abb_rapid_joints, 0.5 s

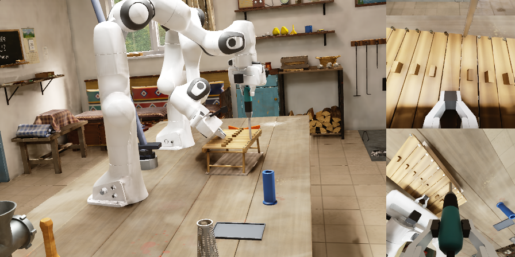R joints 28 0 11 121 0 58 -5, 477 -12 313, 0 0 -100, 71 -70 0, 31. L joints 8 8 48 150 -100 43 -35, 354 18 131, 73 -1 -69, -1 -100 1, 0. Camera 720 -1784 579, -26 94 -22, 97 24 -9
T_ROB_R: MoveAbsJ [28.4,0.4,11.5,121.1,-0.1,58.4,-5.1], vmax, fine, tool0;
T_ROB_R: g_MoveTo 31.1;
T_ROB_L: MoveAbsJ [7.9,8.5,48.4,149.9,-100.2,42.6,-35.3], vmax, fine, tool0;
T_ROB_L: g_MoveTo 0.0;

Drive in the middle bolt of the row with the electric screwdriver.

T_ROB_R: MoveAbsJ [29.8,4.5,12.9,114.0,-1.2,61.6,-1.8], vmax, fine, tool0;
T_ROB_R: g_MoveTo 0.1;
T_ROB_L: MoveAbsJ [7.9,9.5,48.2,149.9,-100.8,43.0,-35.0], vmax, fine, tool0;
T_ROB_L: g_MoveTo 0.5;
